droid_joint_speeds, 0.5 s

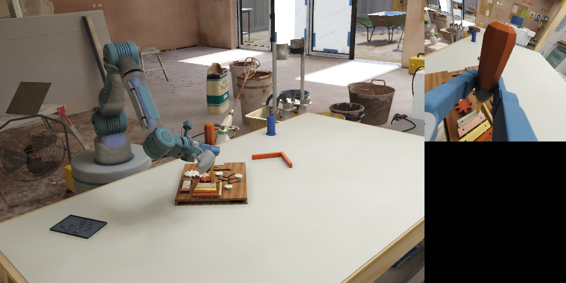R joints 15 39 93 62 88 46, 595 79 161, -4 93 -37, 100 5 0, 33. Torso joints 16. Base. Camera 1688 -878 713, -71 62 -34, 67 74 -5

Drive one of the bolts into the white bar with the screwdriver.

[0.00, -0.01, -0.02, -0.02, 0.03, 0.02, 0.78, 0.000, 0.000, 0.000, 0.000]
